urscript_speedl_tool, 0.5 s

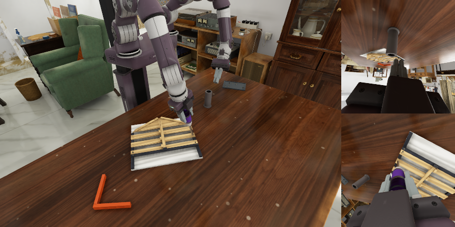R 40 493 591, 22 96 19, -68 29 -68, 34. L 230 513 915, -32 71 -63, 85 -8 -52, 2. Base. Camera 1423, -3 63 78, 100 5 0

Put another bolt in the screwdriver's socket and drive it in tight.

speedl(in_tool([0.000, 0.046, -0.019, 0.28, 0.01, 0.01]), a=5) # right
rq_move(255) # right
speedl(in_tool([-0.001, 0.000, 0.001, 0.00, 0.00, 0.00]), a=5) # left
rq_move(255) # left
set_base([0.000, 0.000, 0.000])
